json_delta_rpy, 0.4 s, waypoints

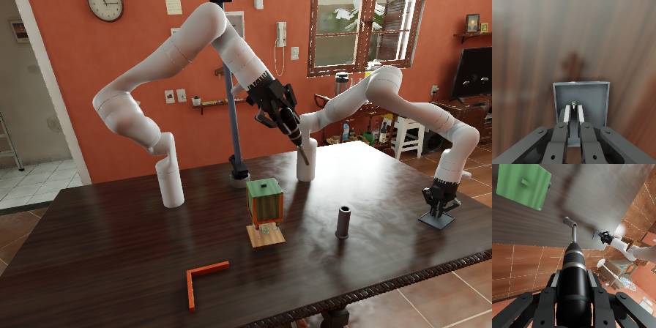R 500 34 452, 14 58 -80, -37 78 50, 36. L 523 642 28, 0 0 -100, 96 26 0, 9. Camera 1140 -254 665, -87 22 -43, 27 96 -5

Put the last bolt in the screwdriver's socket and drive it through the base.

{"right": {"position": {"x": -0.1, "y": -0.4, "z": 0.9}, "rotation": {"roll": 0.1, "pitch": 0.0, "yaw": 0.0}, "grip": 0.00}, "left": {"position": {"x": -0.5, "y": -0.9, "z": -2.0}, "rotation": {"roll": 0.1, "pitch": 0.0, "yaw": 0.0}, "grip": 0.05}}
